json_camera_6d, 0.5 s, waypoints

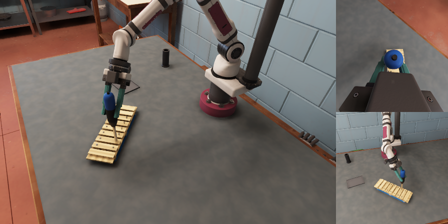R -190 2 759, -21 97 12, -95 -23 21, 34. Camera 685, 4 -75 -66
{"arm": {"position": [-0.190, 0.002, 0.759], "rotation": [-0.235, 0.068, -0.970, -0.949, -0.231, 0.214], "gripper": 0.034}}

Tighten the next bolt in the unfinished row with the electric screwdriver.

{"arm": {"position": [-0.190, 0.005, 0.761], "rotation": [-0.235, 0.071, -0.969, -0.949, -0.233, 0.213], "gripper": 0.000}}
